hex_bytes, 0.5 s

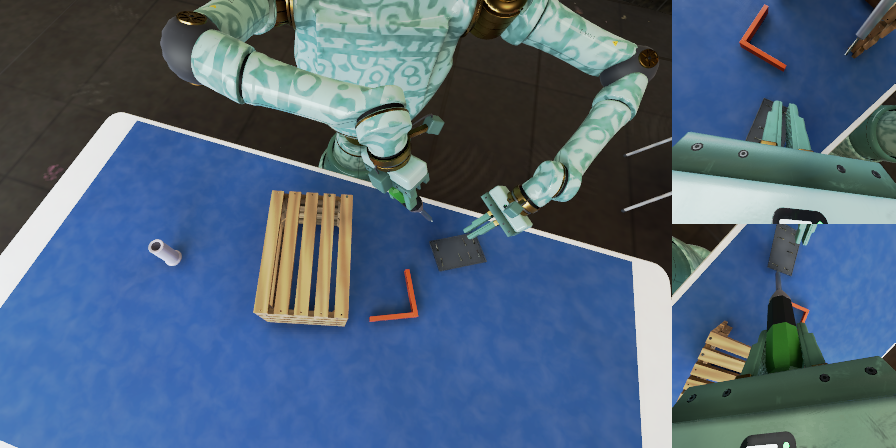R 141 552 298, 34 93 -12, 62 -32 -72, 34. L 351 731 299, -55 80 -23, -39 -1 92, 7. Base. Camera 910, 2 92 40, 100 -2 0

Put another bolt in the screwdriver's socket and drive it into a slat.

7045395D995B63371DC826EB79C8F5A3163C49BEBE800800800
